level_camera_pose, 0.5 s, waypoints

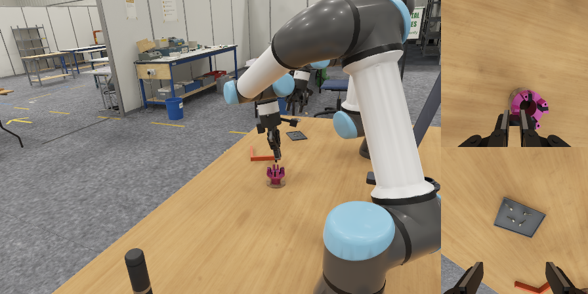R 338 444 1492, -26 95 -20, 49 -4 -87, 80. L 176 471 1043, 15 97 -21, -33 -16 -93, 14. Camera 586, -3 38 92, 100 8 0
R585611623474595480549496413080 L544618511515597479467484407014

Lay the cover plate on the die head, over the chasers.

R592619651489599493545498411085 L544618511515597478467484407008
